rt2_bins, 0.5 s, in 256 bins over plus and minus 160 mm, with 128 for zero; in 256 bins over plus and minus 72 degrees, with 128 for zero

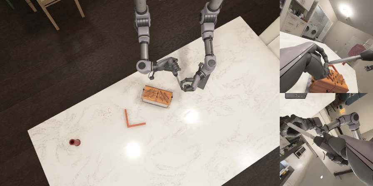R 395 19 361, 61 71 35, -72 69 -13, 0, tips 64 97 78, 20 32 76, 5 29 63, -10 28 59, -27 39 71. L 431 44 201, 7 -96 -27, -99 -3 -13, 0, tips 16 -41 108, 21 -52 109, 5 -44 67, -12 -41 60, -27 -39 54. Base. Camera 820 -215 1358, -29 0 -96, 2 100 0

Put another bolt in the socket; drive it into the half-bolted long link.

0 128 128 128 128 128 128 255 128 128 128 128 128 128 128 128 128 128 128 128 128 128 128 127 128 130 129 129 126 255 128 128 128 128 128 128 128 128 128 128 128 128 128 128 128 128 128 128
